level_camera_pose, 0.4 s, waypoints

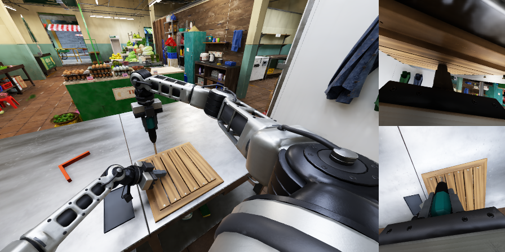R -170 317 478, 0 100 0, 87 0 50, 32. L -117 486 366, 62 60 51, -64 0 77, 0. Base. Head -47 33. Camera 1285, 0 54 84, 100 0 0
R457579370500600500587500550032 L471621341562560551436500577000 B500500500 E500500

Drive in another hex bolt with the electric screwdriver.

R455581368500600501587500549000 L471622341561560551436500577000 B501500500 E501500
